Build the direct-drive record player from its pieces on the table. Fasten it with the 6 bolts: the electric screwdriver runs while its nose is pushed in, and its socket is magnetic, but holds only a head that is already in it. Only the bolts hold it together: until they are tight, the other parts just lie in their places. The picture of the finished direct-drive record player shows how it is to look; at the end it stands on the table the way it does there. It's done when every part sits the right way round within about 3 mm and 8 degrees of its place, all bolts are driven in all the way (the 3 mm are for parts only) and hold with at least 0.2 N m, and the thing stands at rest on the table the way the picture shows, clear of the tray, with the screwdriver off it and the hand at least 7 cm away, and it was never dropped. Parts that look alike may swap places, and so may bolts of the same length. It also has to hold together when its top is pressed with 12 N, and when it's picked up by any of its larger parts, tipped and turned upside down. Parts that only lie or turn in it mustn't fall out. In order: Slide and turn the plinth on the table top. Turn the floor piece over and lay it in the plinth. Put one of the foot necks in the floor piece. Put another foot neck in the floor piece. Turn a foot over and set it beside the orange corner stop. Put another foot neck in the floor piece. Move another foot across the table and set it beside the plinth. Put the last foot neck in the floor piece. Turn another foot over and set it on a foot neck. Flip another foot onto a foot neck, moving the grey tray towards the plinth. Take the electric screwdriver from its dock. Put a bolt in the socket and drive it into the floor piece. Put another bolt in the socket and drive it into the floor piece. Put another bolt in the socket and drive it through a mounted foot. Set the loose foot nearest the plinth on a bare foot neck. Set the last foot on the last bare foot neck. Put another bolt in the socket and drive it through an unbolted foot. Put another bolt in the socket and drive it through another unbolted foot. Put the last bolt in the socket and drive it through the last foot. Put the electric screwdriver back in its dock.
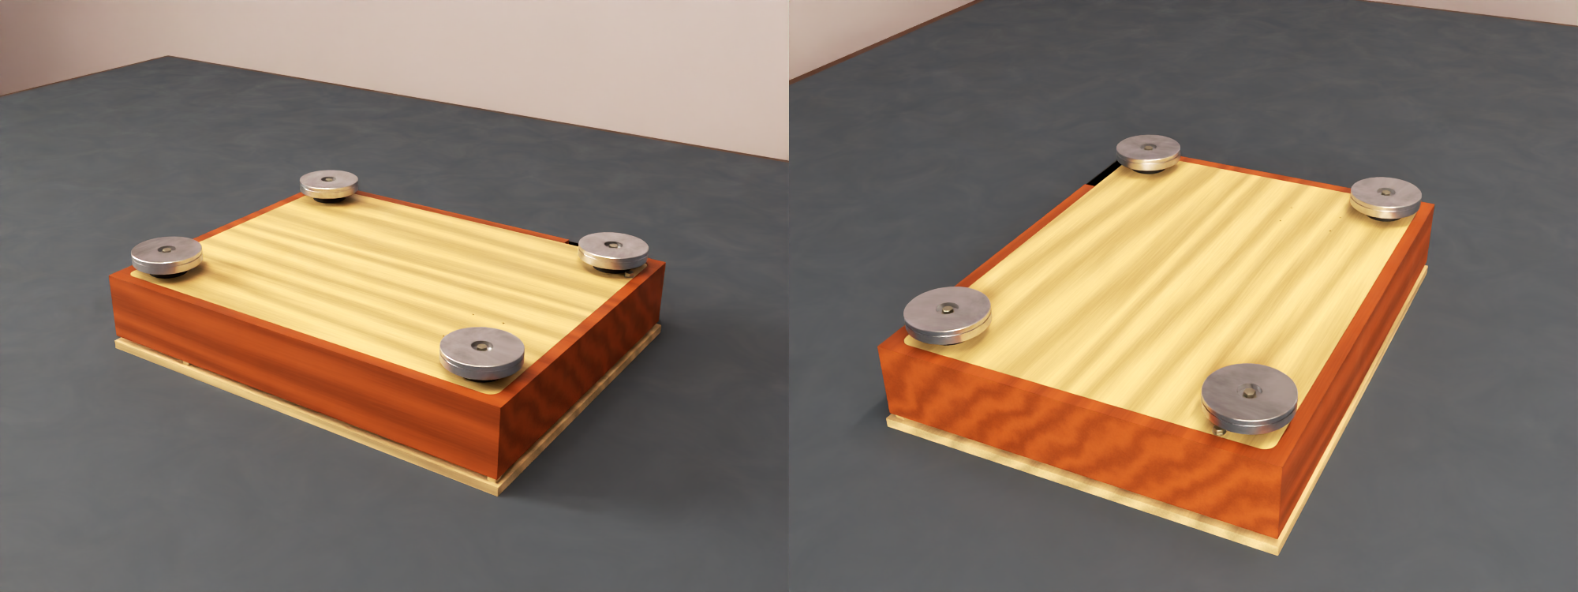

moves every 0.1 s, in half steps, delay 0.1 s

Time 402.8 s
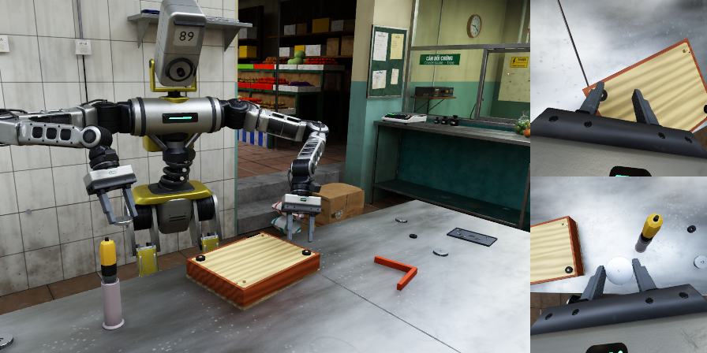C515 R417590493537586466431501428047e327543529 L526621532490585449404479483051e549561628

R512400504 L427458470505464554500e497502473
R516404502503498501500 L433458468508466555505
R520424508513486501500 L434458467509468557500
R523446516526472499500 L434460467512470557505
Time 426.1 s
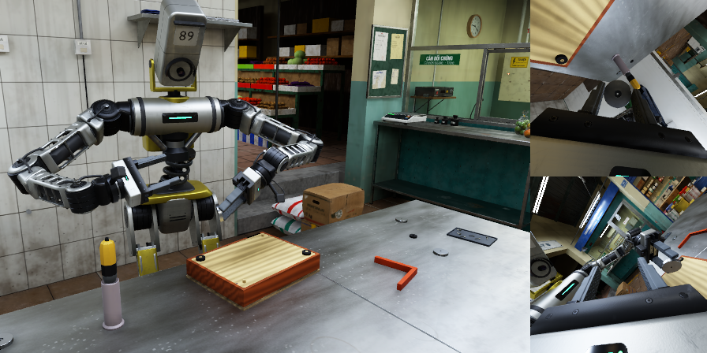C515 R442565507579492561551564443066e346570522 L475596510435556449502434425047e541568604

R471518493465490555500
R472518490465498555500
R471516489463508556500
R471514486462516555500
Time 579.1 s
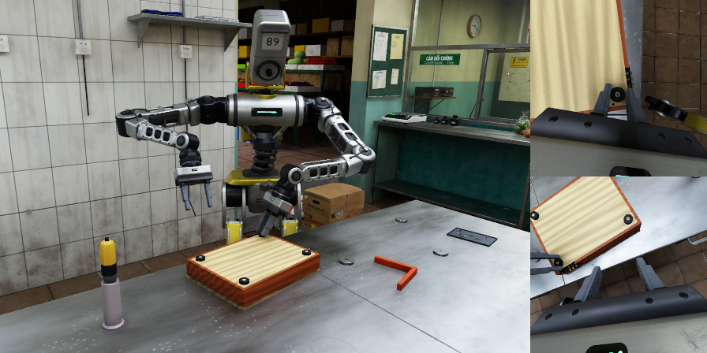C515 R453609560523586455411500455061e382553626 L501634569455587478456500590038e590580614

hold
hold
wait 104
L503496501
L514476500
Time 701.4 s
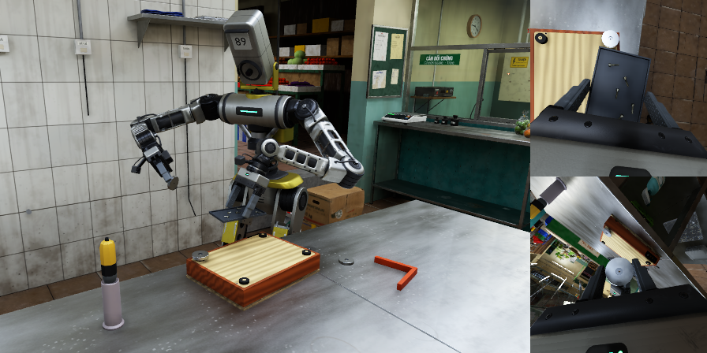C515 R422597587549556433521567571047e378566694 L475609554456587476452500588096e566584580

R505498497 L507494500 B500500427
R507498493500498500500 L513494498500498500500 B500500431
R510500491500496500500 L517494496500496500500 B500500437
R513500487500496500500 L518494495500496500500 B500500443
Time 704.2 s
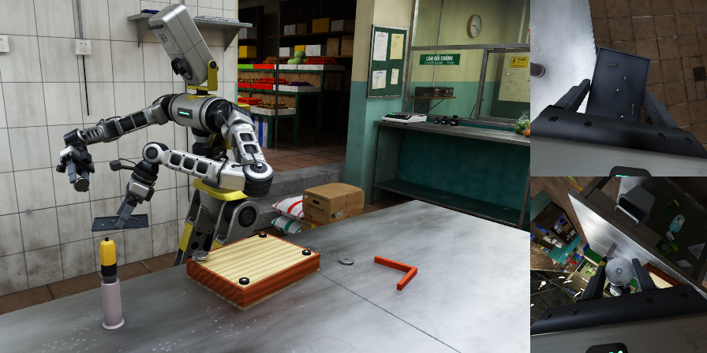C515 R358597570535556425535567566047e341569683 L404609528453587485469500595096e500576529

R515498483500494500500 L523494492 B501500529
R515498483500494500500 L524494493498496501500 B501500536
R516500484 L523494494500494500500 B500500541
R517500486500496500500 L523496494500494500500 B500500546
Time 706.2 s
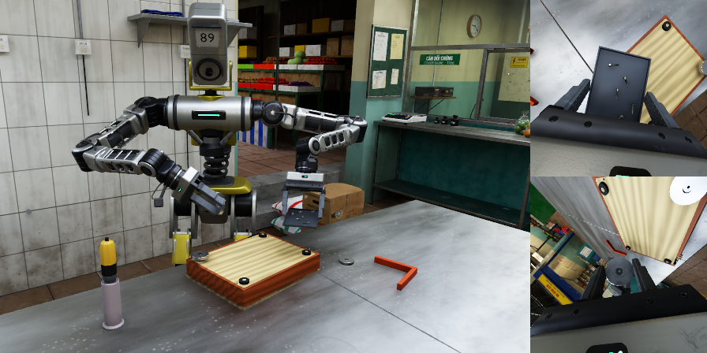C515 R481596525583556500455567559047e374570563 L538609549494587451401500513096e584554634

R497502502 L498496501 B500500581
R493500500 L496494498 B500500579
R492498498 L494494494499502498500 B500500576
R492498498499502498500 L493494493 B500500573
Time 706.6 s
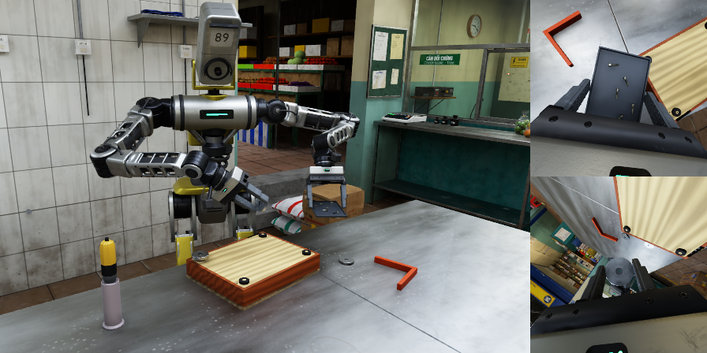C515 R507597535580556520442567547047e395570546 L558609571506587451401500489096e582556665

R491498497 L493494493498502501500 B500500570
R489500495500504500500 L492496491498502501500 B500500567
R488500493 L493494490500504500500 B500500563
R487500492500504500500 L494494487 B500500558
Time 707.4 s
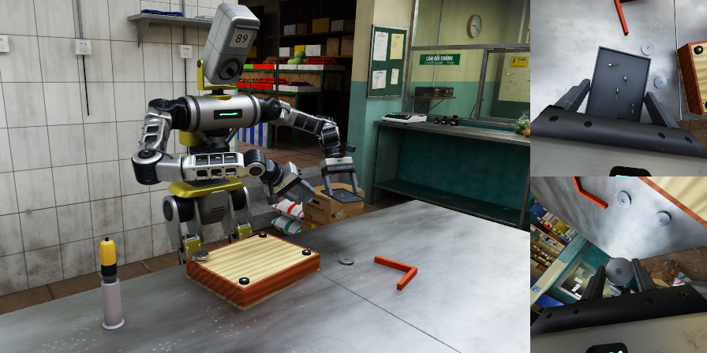C515 R538597556571556543431567527047e427570530 L575609606520587455409500460096e567566703

R484500487500506500500 L492496481500506500500 B500500532
R484500484500506500500 L493496478498506501500 B500500525
R483500482500506500500 L492494477497506499500e500532476 B500500519
R482498483502506499500 L492494477499504498500 B500500513
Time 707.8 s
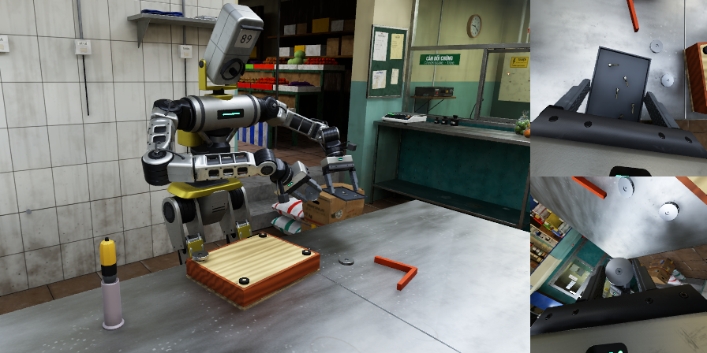C515 R541597560569556546430567525047e432569528 L576610611522587455410500456096e563572707

R483498485502504499500 L492494477500504500500 B500500507
R483498485500504500500 L493492476500506500500
R485500486500504500500 L492494481500506500500
R491500490500504500500 L494494487
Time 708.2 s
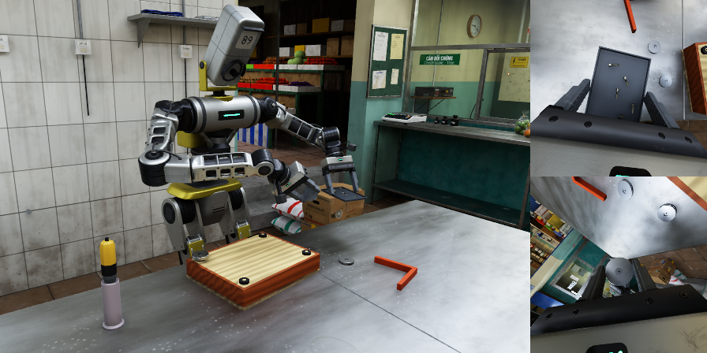C515 R539597557570556545430567527047e429569527 L575609608520587455409500459096e563576703

R495498496
R496498498 L499496498
hold
hold
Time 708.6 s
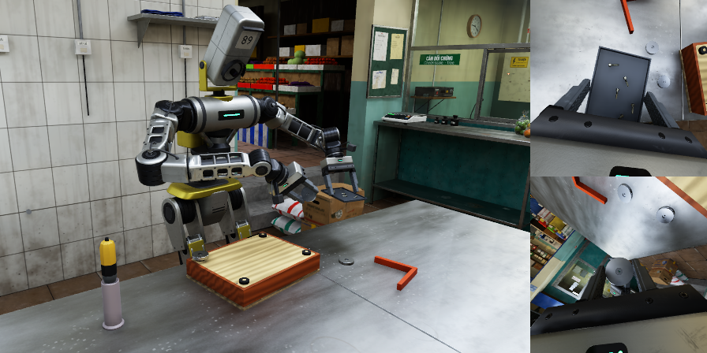C515 R538597557571556544431567527047e428569526 L575610607521587455409500459096e563577702

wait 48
L503482505
L511466509
L530482519
L548514528499498498500
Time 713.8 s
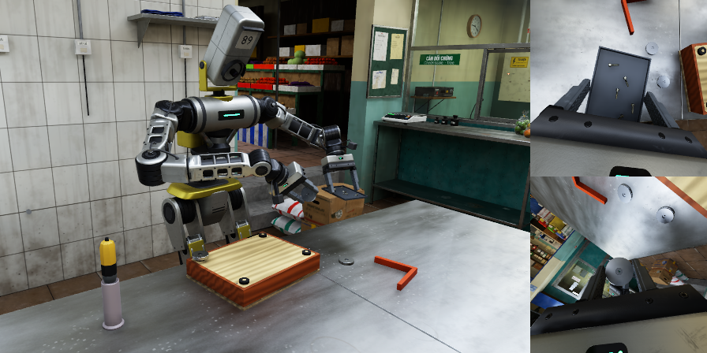C515 R538597557571556544431567527047e428569526 L577606608520587455409500459096e563574704

L554540534500496500500
L553548532
L548554532499498498500
L548556535499496498500
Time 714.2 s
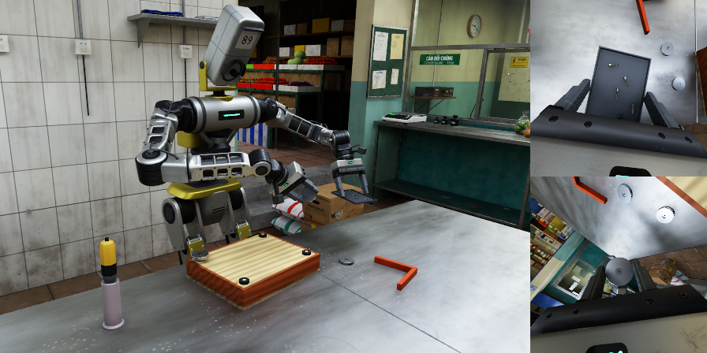C515 R538597557571556544431567527047e428569526 L588616614521587455410500457096e561572710

L548556535
L548556532500498500500
L550556531500498500500
L550556531500496500500
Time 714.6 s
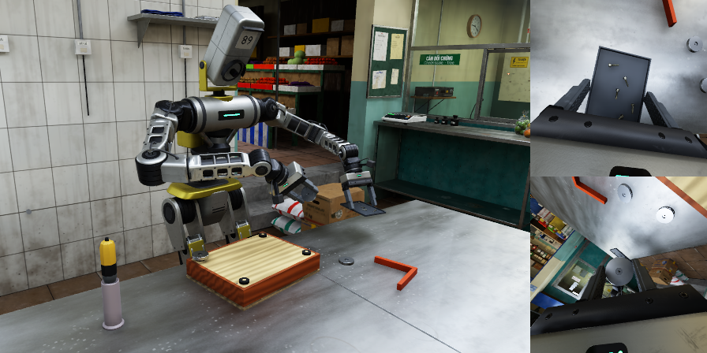C515 R538597557571556544431567527047e428569526 L599630622522587455410500456096e559573712

L543556529
L534554525
L521542517499498498500
L509528510
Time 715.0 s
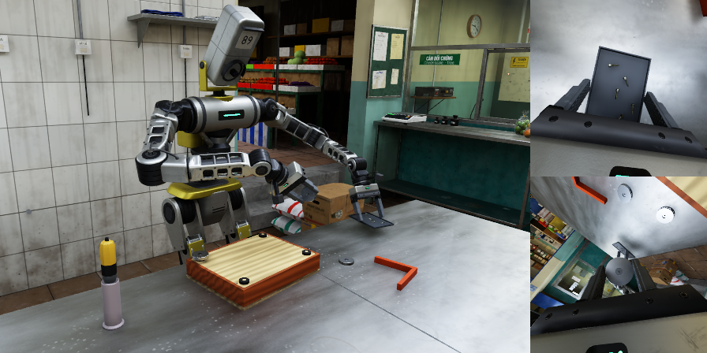C515 R538597557571556544431567527047e428569526 L608643627523587456411500454096e558577710

L503516505
L502510503
L501504502
hold
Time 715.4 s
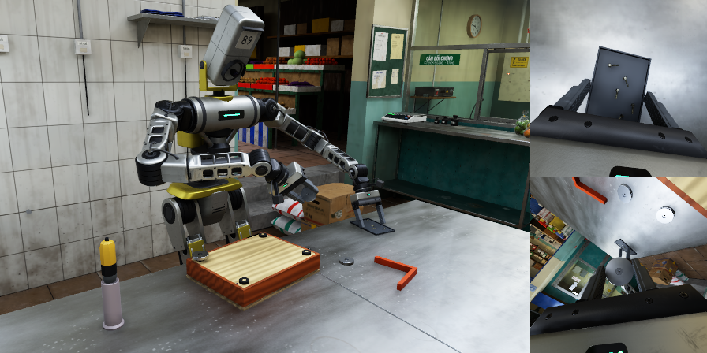C515 R538597557571556544431567527047e428569526 L610648628523587456411500454096e557579709

hold
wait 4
L500500500500500500514
hold
hold
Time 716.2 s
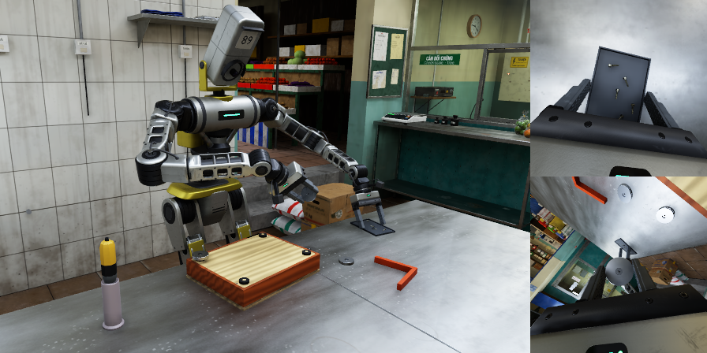C515 R538597557571556544431567527047e428569526 L610648628524586455411501454110e557579709

hold
L498496501
L498472501
L500452500
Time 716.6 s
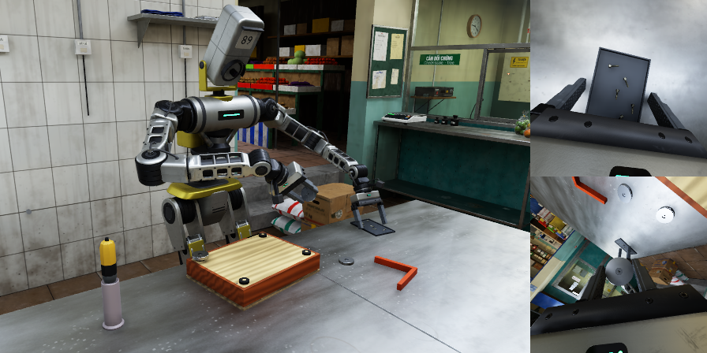C515 R538597557571556544431567527047e428569526 L610647628524586456411500454110e558578710

L501450502
L500460500
L500478500
L500494500
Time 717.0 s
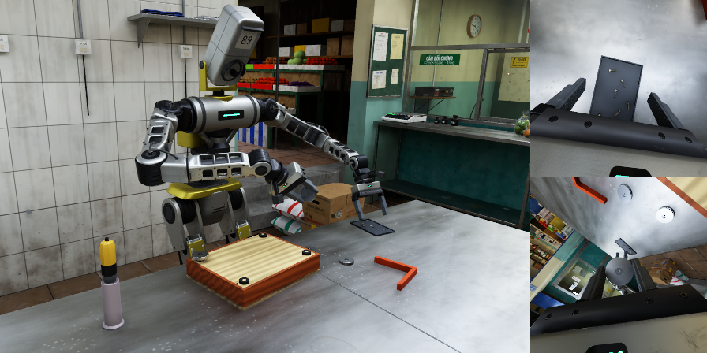C515 R538597557571556544431567527047e428569526 L610637628524586456411500454110e559573712

hold
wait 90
R499498498 L499496498
R496486493492496498500 L494476494
R491474490479490497500 L486454490
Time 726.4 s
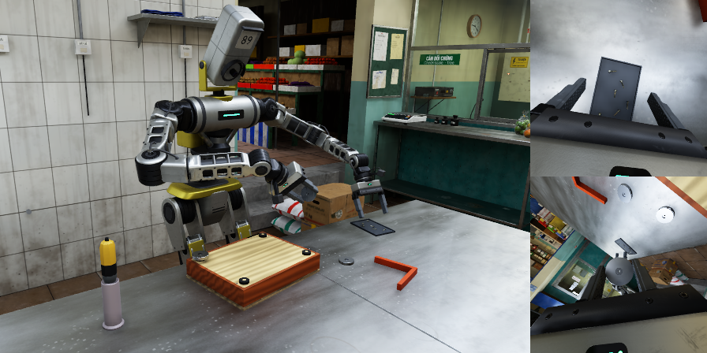C515 R538596556570556544430567526047e427568526 L609636628523587456411500454110e559573712

R485490486462480497500 L468442481500502500500
R485516481449470496500 L449442471501504502500
R484538480445466496500 L437450460501504502500
R481552479445466496500 L432456457500504500500
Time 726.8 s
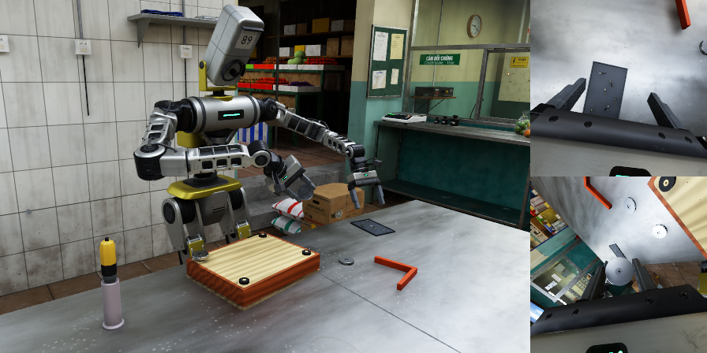C515 R535596553565566536431572492047e428564525 L601624623523587456411500455110e560569713

R481554479446464498500 L427460455
R483552478446464498500 L427458455500504500500
R485550478444464499500 L431460455
R484552480445462501500 L438464458499504503500
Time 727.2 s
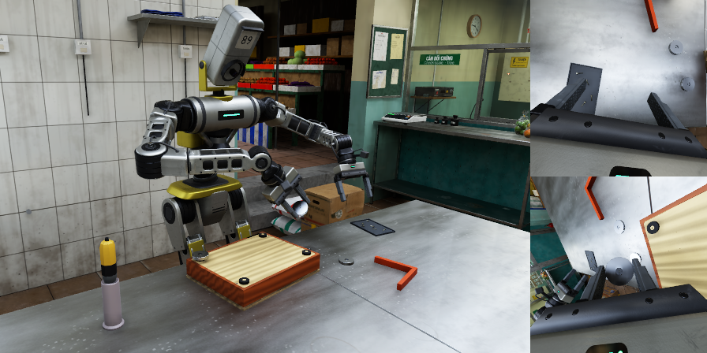C515 R531608548558578523441560446047e428564525 L585615613522587455410501457110e562573708

R483552478446460503500 L449470464499504503500
R479554476449460503500 L463480474
R480556475450460505500 L479490487500502500500
R483554475450462505500
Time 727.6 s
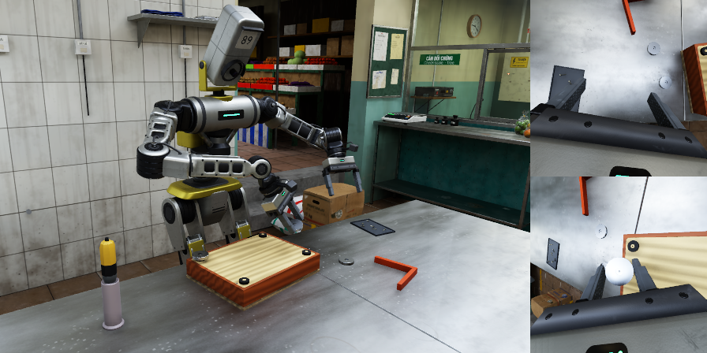C515 R527620543552585506462530412047e428564525 L576609606520587454409500459110e563577702

R488546482457468505500e510500501 L500500500
R492538488467474505500
R496520493482486502500
R499506498
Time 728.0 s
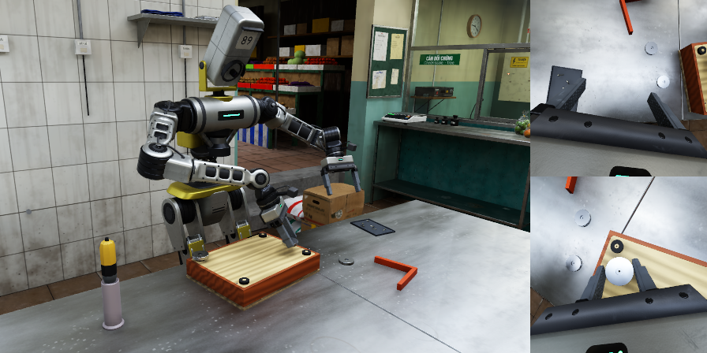C515 R525629540549587493483501401047e430565525 L575609606520587454409500460110e563577702

R500500500500500500500
R500500500
hold
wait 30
R506500498
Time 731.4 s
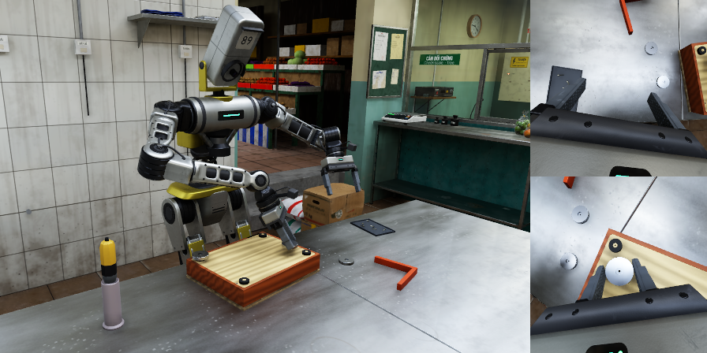C515 R525630539550586492484501401047e430565525 L575609606520587454409500460110e563577702

R525502498
R543502495
R549502494
R543504493
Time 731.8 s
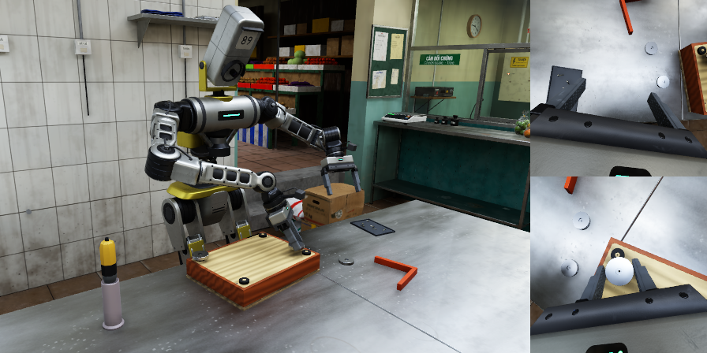C515 R532630538549587493484501401047e437566526 L575609606520587454409500460110e563577702

R530504494
R518506498
R509510499
R502510499
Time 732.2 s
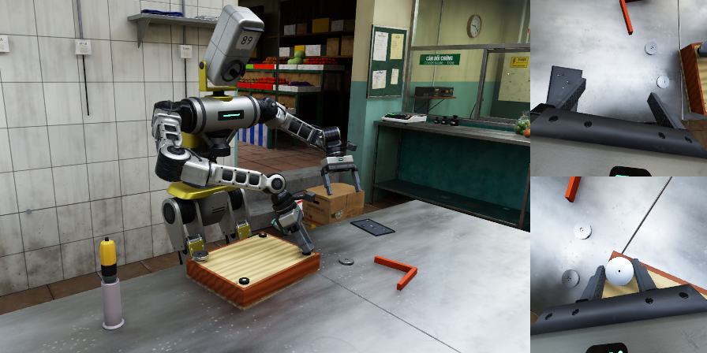C515 R537632538550586492484501401047e441567528 L575609606520587454409500460110e563577702

R500506500
hold
hold
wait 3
R500498500500500500515
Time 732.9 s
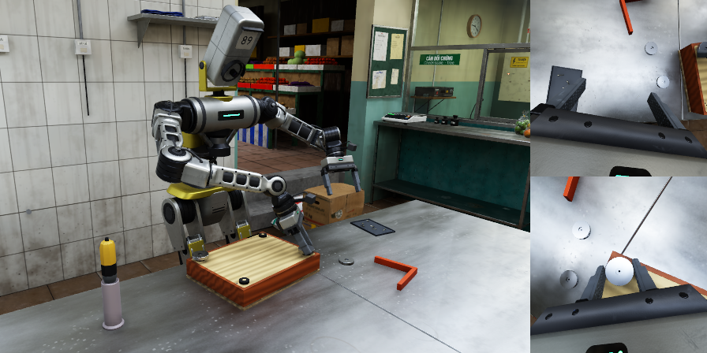C515 R537633538550586492484501401047e441567528 L575609606520587454409500460110e563577702

hold
R500500500
hold
hold
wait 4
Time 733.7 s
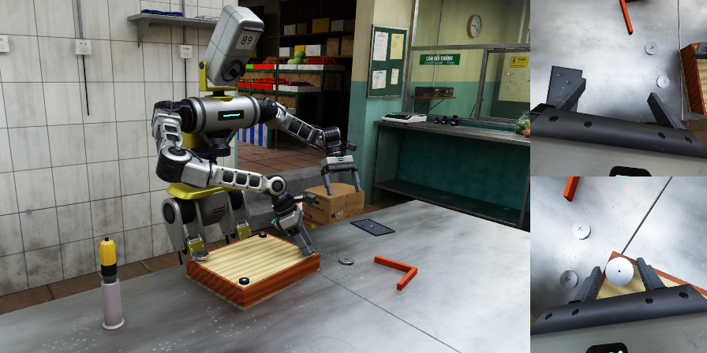C515 R537633538550586492484501401062e441567528 L575609606520587454409500460110e563577702

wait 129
R499488498
R494460494
R486432490
R482414488e478452481
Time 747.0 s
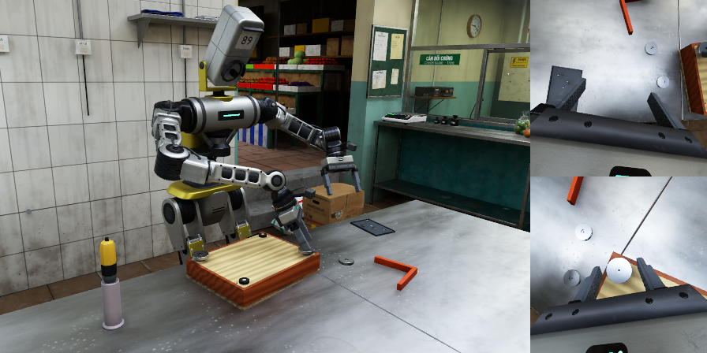C515 R536625537550586492484501401062e439563526 L575609606520587454409500460110e563577702

R479406487
R479404487
R479406487
R478406486
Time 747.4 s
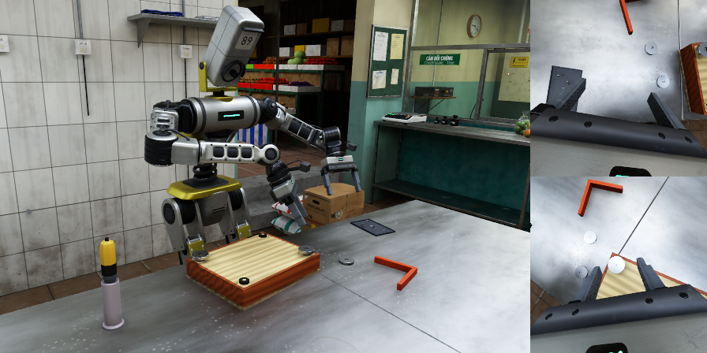C515 R531604534550586492484501401062e433553523 L575609606520587454409500460110e563577702

R468414478499498503500
R446432466500496507500
R427456455502494511500
R416480451502492511500e430480499
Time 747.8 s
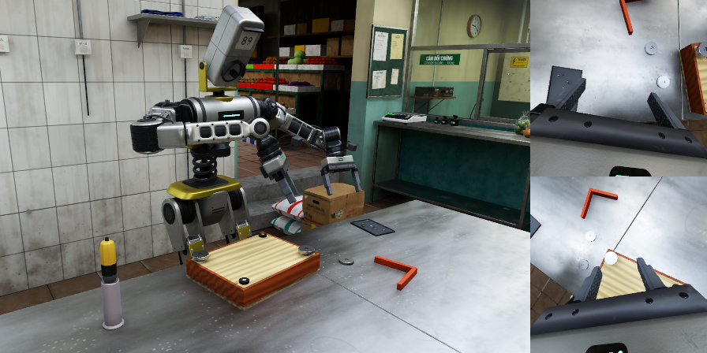C515 R520589527546588494486500401062e423546522 L575609606520587454409500460110e563577702

R412496448502492513500
R409502448502492513500
R409504448502492513500
R410506449501492512500
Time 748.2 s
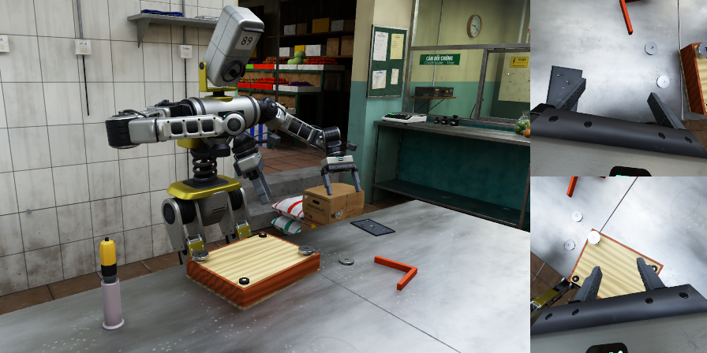C515 R500588516538592498493500400062e407544523 L575609606520587454409500460110e563577702

R410504449501492512500
R409504451500492514500
R407502452500492514500
R409502451501490512500
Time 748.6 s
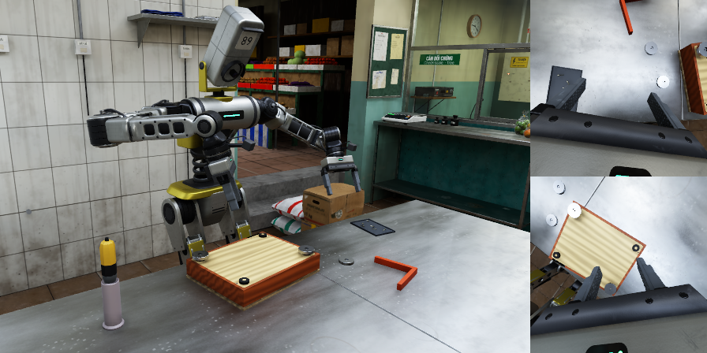C515 R480589505530595500499500400062e395544527 L575609606520587454409500460110e563577702

R409502448501492512500
R412502448499492513500e468490514
R412502448499492513500
R410502449499492513500
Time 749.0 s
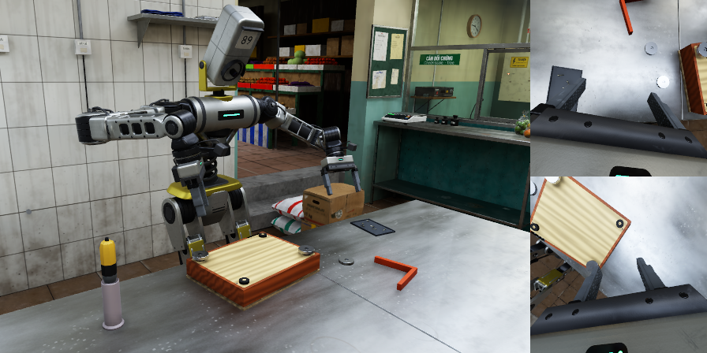C515 R460589493522598501506500400062e388543530 L575609606520587454409500460110e563576702

R409504448499492513505
R410502445497492514500
R410500445497492514497
R411500447499492513500
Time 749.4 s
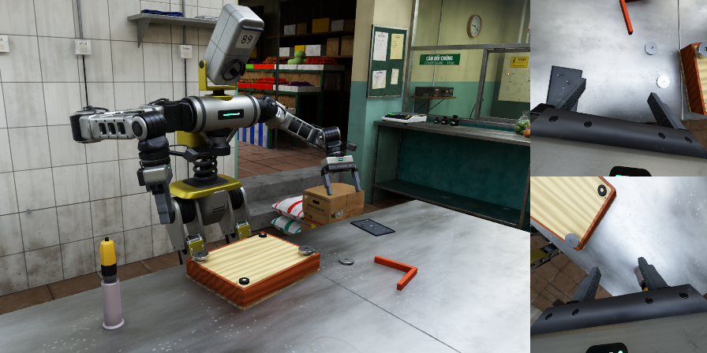C515 R440590482512599501512500401064e384543533 L575609606520587454409500460110e563576702

R411500447499492513500
R411498447497490514500
R416496451496492512500
R434496460497494509500
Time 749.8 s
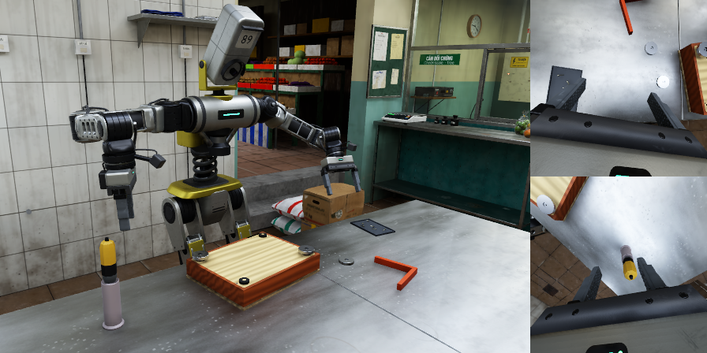C515 R421589470503600501518500402064e384543533 L575609606520587454409500460110e563576702

R457498471499496506500
R481500486
hold
R500500500498500501500
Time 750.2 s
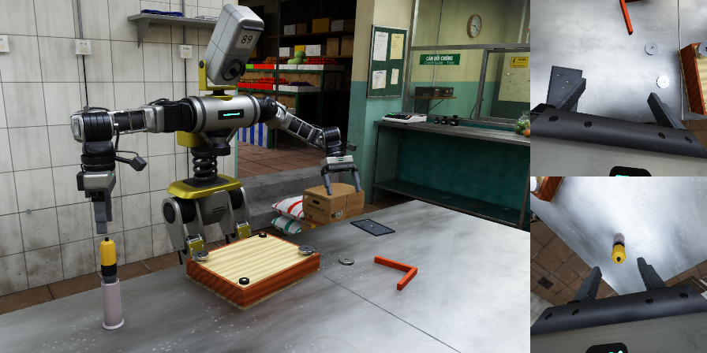C515 R415589467501600501520500402064e385543532 L575609606520587454409500460110e563576702

hold
R500500500
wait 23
R500508500500500500488
R503530501500504500500
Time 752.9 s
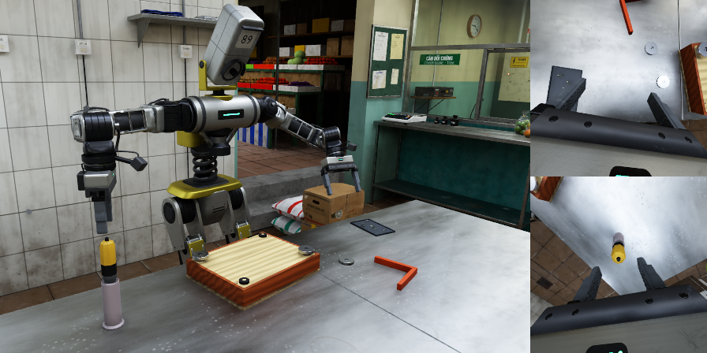C515 R415589467500600500520500402064e385543532 L575609606520587454409500460110e563576702

R504552502500506500500
R503564501
R500564500
R500562500
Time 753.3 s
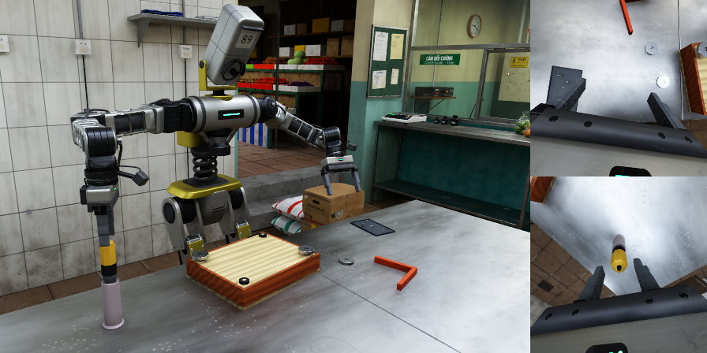C515 R416601467500600500517500402052e385545532 L575609606520587454409500460110e563576702

R501556502
R500544500
R500528500
R500512500
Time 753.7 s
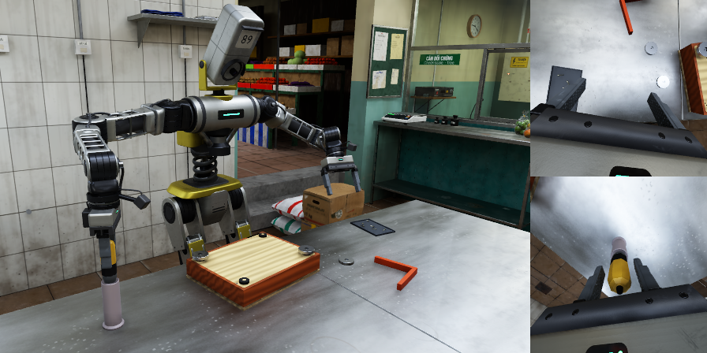C515 R416612467500600500517500402052e385547532 L575609606520587454409500460110e563576702

hold
R500500500500500500460
R500500500500500500460
R500500500500500500463
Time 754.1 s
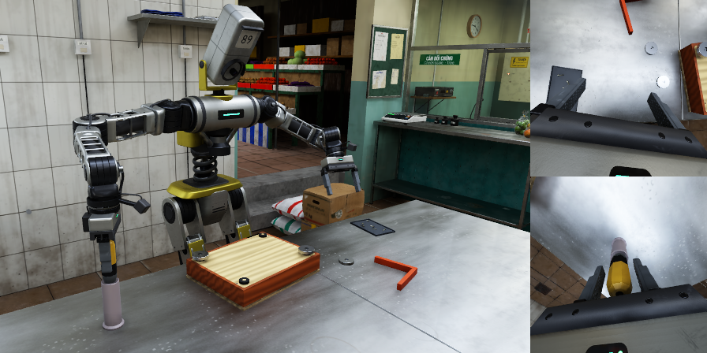C515 R416612467500600500517500402031e385547532 L575609606520587454409500460110e563576702

hold
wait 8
R499498503
R501478502
R500454500
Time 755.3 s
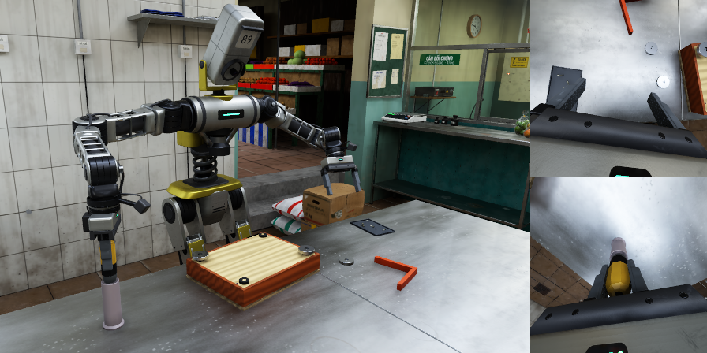C515 R416611467500600500518500402031e385547532 L575609606520587455409500460110e563577702

R502432499
R502428499
R500428500
R498428501
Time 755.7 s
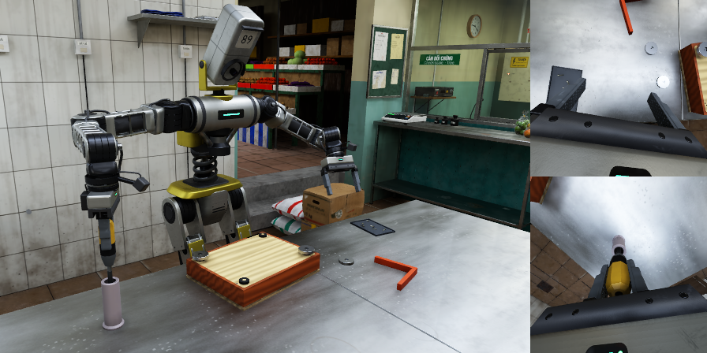C515 R416596467500600500518500402031e385544532 L575609606520587454409500460110e563576702

R500428500e503480498
R502430499 Le502504499
R502440499e511484495
R500452500 Le502504499
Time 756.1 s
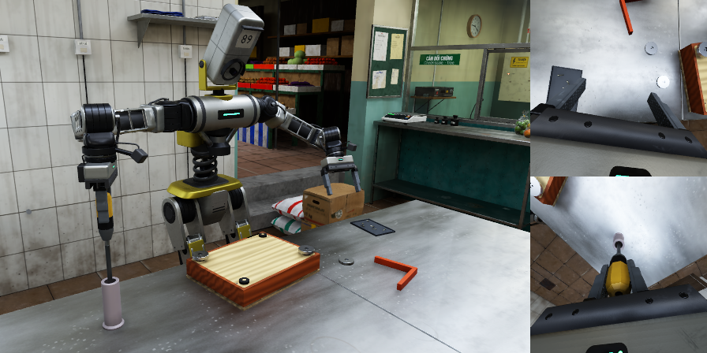C515 R416582467500600500517500402031e386541531 L575609606520587455409500460110e563576702

R500470500e506486498
R500490500
hold
hold
